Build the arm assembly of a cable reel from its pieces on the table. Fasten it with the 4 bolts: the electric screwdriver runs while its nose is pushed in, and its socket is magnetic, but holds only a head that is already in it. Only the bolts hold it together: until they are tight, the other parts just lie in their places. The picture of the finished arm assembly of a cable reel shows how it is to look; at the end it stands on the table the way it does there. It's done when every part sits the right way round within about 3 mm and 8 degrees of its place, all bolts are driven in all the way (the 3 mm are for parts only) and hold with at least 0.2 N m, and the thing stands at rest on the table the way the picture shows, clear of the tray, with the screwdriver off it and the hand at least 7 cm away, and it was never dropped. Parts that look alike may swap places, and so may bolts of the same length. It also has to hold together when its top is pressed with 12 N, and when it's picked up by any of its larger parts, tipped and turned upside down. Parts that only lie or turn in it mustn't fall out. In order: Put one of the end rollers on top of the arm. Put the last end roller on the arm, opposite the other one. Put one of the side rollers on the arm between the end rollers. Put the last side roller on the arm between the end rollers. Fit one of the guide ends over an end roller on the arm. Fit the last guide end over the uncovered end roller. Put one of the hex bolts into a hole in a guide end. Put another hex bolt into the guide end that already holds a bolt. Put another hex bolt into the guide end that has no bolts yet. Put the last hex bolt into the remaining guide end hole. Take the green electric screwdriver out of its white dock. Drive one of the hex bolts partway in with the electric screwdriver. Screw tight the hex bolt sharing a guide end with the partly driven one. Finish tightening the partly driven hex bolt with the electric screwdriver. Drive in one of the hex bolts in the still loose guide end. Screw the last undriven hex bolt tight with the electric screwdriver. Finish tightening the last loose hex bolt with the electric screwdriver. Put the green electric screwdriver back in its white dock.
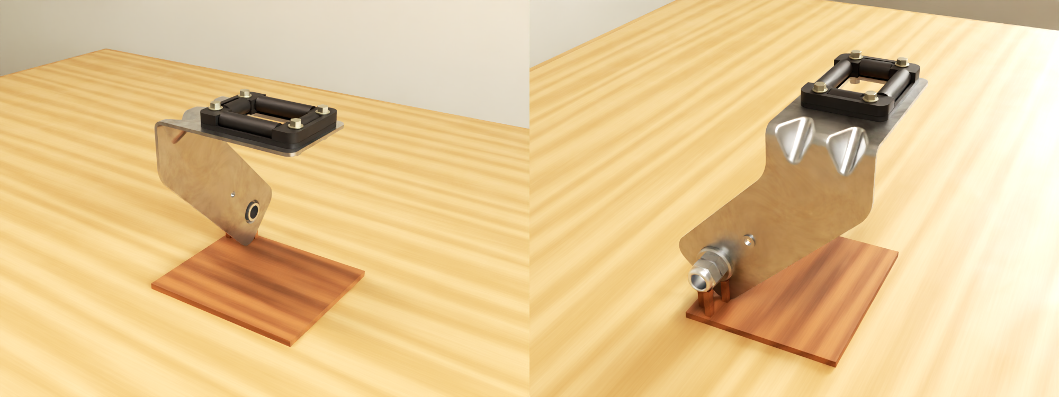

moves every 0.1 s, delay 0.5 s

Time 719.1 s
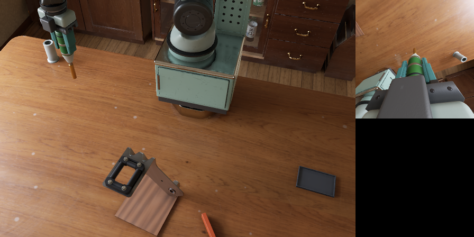C550 R416679468500600498414500551038e480570485

R474504542
R473504542
R474504544
R476504543e482517524
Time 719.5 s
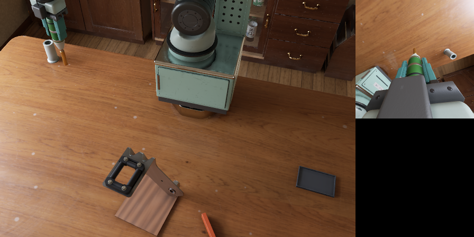C550 R403681489500600499414500551038e470575493

R475504543
R474504541
R474505540
R476507540
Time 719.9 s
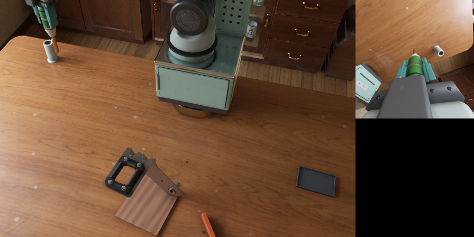C550 R392683508500600499414500551038e461582501

R480509534
R484511524
R489511514
R495509506
